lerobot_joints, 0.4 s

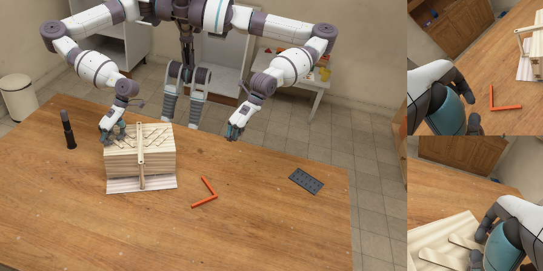R joints 95 38 -99 114 38 -87 114, 674 -81 162, 4 8 -100, 87 -49 0, 10, tips 24 36 133, 26 76 136, 8 56 79. L joints 53 91 -45 122 75 -45 17, 563 432 273, 0 0 -100, -94 34 0, 8, tips 24 -38 133, 26 -79 136, 9 -54 93. Torso joints 516. Base. Camera 1588 532 1150, -74 -17 -65, -29 95 8
{"right_j1.pos": 95.4, "right_j2.pos": 37.8, "right_j3.pos": -99.0, "right_j4.pos": 113.8, "right_j5.pos": 37.6, "right_j6.pos": -87.5, "right_j7.pos": 113.7, "right_grip.pos": 9, "right_thumb_x.pos": 23.8, "right_thumb_y.pos": 35.8, "right_thumb_z.pos": 133.1, "right_index_x.pos": 26.4, "right_index_y.pos": 76.4, "right_index_z.pos": 135.8, "right_middle_x.pos": 8.4, "right_middle_y.pos": 56.3, "right_middle_z.pos": 78.9, "left_j1.pos": 52.9, "left_j2.pos": 91.1, "left_j3.pos": -45.3, "left_j4.pos": 122.1, "left_j5.pos": 75.4, "left_j6.pos": -45.1, "left_j7.pos": 16.9, "left_grip.pos": 7, "left_thumb_x.pos": 23.9, "left_thumb_y.pos": -37.9, "left_thumb_z.pos": 133.5, "left_index_x.pos": 26.1, "left_index_y.pos": -79.1, "left_index_z.pos": 135.8, "left_middle_x.pos": 8.9, "left_middle_y.pos": -54.3, "left_middle_z.pos": 92.6, "t1.pos": 516.2, "forward.pos": 0.0, "left.pos": 0.0, "turn_left.pos": 0.0}

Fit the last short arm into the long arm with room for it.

{"right_j1.pos": 95.7, "right_j2.pos": 37.8, "right_j3.pos": -98.7, "right_j4.pos": 114.1, "right_j5.pos": 37.9, "right_j6.pos": -87.9, "right_j7.pos": 113.6, "right_grip.pos": 10, "right_thumb_x.pos": 23.8, "right_thumb_y.pos": 35.3, "right_thumb_z.pos": 133.8, "right_index_x.pos": 26.4, "right_index_y.pos": 77.4, "right_index_z.pos": 135.7, "right_middle_x.pos": 8.4, "right_middle_y.pos": 55.8, "right_middle_z.pos": 80.9, "left_j1.pos": 52.9, "left_j2.pos": 91.1, "left_j3.pos": -45.3, "left_j4.pos": 122.1, "left_j5.pos": 75.4, "left_j6.pos": -45.1, "left_j7.pos": 16.9, "left_grip.pos": 7, "left_thumb_x.pos": 23.9, "left_thumb_y.pos": -38.2, "left_thumb_z.pos": 132.7, "left_index_x.pos": 26.1, "left_index_y.pos": -79.1, "left_index_z.pos": 135.7, "left_middle_x.pos": 8.9, "left_middle_y.pos": -54.3, "left_middle_z.pos": 92.7, "t1.pos": 516.1, "forward.pos": 0.0, "left.pos": 0.0, "turn_left.pos": 0.0}
